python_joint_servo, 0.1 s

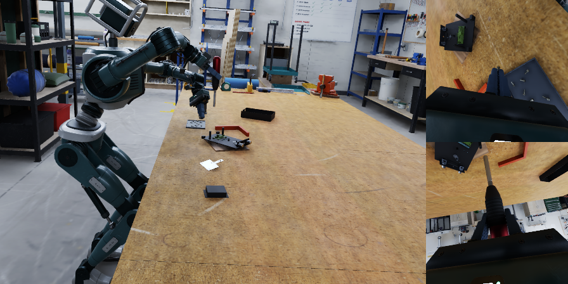R joints 124 26 -98 116 -113 76 -93, 488 -21 287, 78 14 -61, -17 99 0, 34. L joints 75 62 -82 118 -84 52 -90, 427 132 66, 17 -61 -77, -58 57 -58, 2. Torso joints 263. Base. Camera 434 -1713 511, 3 95 -30, 100 -1 6
right.servo_j([2.159, 0.455, -1.705, 2.033, -1.964, 1.322, -1.629])
right.gripper.move(0.034)
left.servo_j([1.301, 1.090, -1.427, 2.066, -1.460, 0.904, -1.574])
left.gripper.move(0.002)
torso.move(0.263)
base.move(0.000, 0.000, 0.000)

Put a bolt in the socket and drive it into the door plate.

right.servo_j([2.160, 0.454, -1.704, 2.034, -1.965, 1.323, -1.628])
right.gripper.move(0.000)
left.servo_j([1.229, 1.109, -1.391, 2.046, -1.348, 0.754, -1.418])
left.gripper.move(0.000)
